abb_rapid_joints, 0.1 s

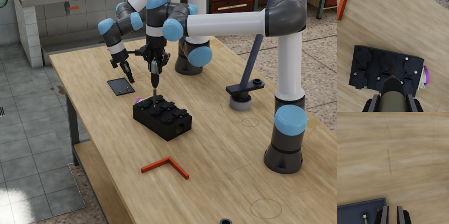R joints -10 4 125 108 80 -6, 430 -308 842, -31 23 -92, 14 97 20, 10. L joints 37 9 90 100 91 67, 425 -19 1042, 2 1 -100, 50 -87 0, 34. Camera 1084 1538 1946, -35 -76 -55, -91 41 2
T_ROB_R: MoveAbsJ [-10.1,4.2,125.0,108.3,80.2,-5.6], vmax, fine, tool0;
T_ROB_R: g_MoveTo 10.0;
T_ROB_L: MoveAbsJ [37.2,8.9,90.2,99.7,91.3,66.9], vmax, fine, tool0;
T_ROB_L: g_MoveTo 33.6;

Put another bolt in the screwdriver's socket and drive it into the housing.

T_ROB_R: MoveAbsJ [-9.4,1.5,129.1,118.1,84.2,-7.1], vmax, fine, tool0;
T_ROB_L: MoveAbsJ [37.2,8.9,90.0,99.6,91.3,67.0], vmax, fine, tool0;
T_ROB_L: g_MoveTo 24.1;
